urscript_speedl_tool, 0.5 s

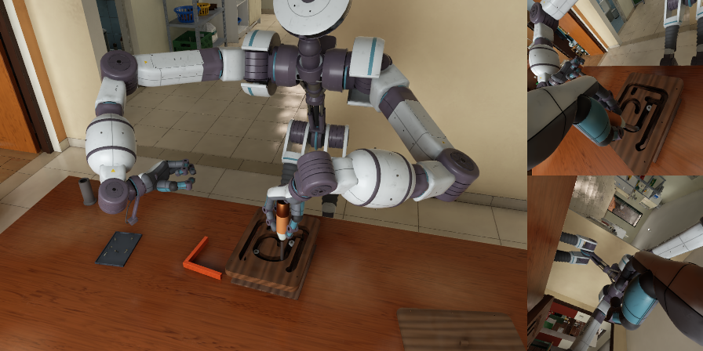R -222 733 1089, 100 4 7, -7 -8 99, 10, tips 24 37 133, 26 80 135, 8 54 93. L 39 765 877, -7 99 -10, 63 -4 -77, 24, tips 21 -33 153, 34 -76 154, 9 -78 154. Base. Camera 971, -1 56 83, 100 2 0

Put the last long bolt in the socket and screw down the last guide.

speedl(in_tool([0.000, 0.000, 0.000, 0.00, 0.00, 0.00]), a=5) # right
rq_move(233) # right
set_thumb([0.000, 0.000, 0.000]) # right
set_index([0.000, 0.000, 0.000]) # right
set_middle([0.000, 0.000, 0.000]) # right
speedl(in_tool([-0.004, -0.003, 0.001, 0.00, 0.00, 0.00]), a=5) # left
rq_move(236) # left
set_thumb([0.000, 0.000, 0.000]) # left
set_index([0.000, 0.000, 0.000]) # left
set_middle([0.000, 0.000, 0.000]) # left
set_base([0.000, 0.000, 0.000])
